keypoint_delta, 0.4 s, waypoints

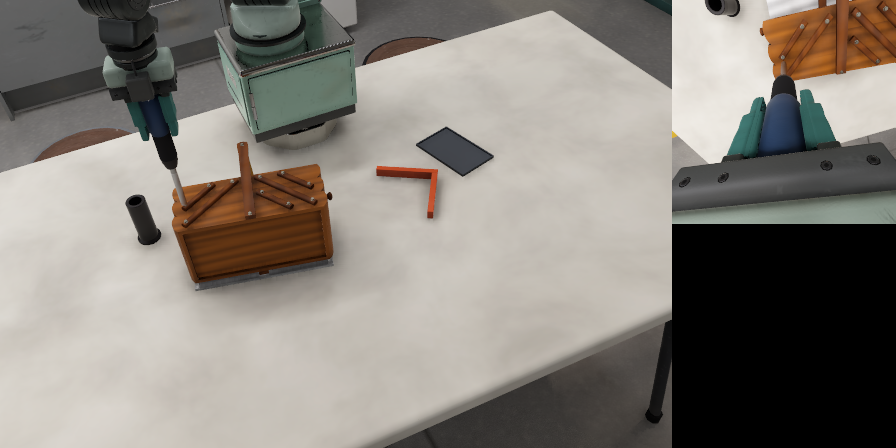R -324 581 820, 0 100 -1, 99 0 17, 34. Camera 920, -5 70 71, 100 8 0

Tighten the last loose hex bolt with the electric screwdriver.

R499499506532500506466500495
